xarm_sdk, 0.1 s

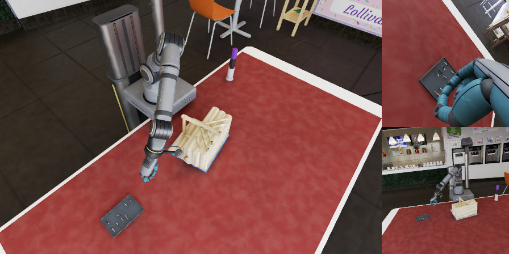R 406 -339 159, -3 10 -99, 7 -99 -10, 0, tips 15 34 90, 16 45 91, 6 37 57. Base. Camera 759 -525 946, -40 46 -79, 74 67 1
arm.set_servo_cartesian([406.4, -338.8, 159.1, -174.2, 1.1, 3.9])
arm.set_gripper_position(0)
arm.move_thumb(15.0, 34.0, 90.1)
arm.move_index(15.8, 44.9, 91.2)
arm.move_middle(5.6, 37.1, 57.4)
base.move(0.0, 0.0, 0.0)

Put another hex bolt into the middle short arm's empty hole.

arm.set_servo_cartesian([408.2, -289.5, 178.1, -175.1, 7.8, 7.9])
arm.set_gripper_position(3)
arm.move_thumb(15.0, 34.7, 89.4)
arm.move_index(15.7, 43.4, 90.4)
arm.move_middle(5.5, 37.3, 56.9)
